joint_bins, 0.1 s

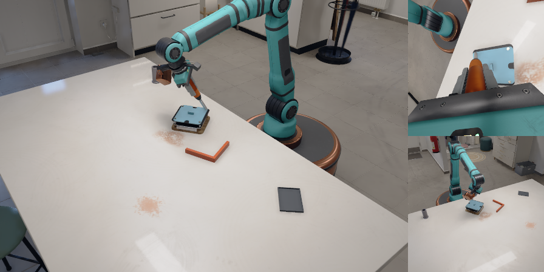R joints -20 9 96 2 103 49, 600 208 924, -45 -12 -88, 40 86 -32, 31. Base. Camera 948 1628 1691, -22 -79 -57, -96 27 0

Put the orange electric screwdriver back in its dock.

128 128 127 128 129 128 1 128 128 128
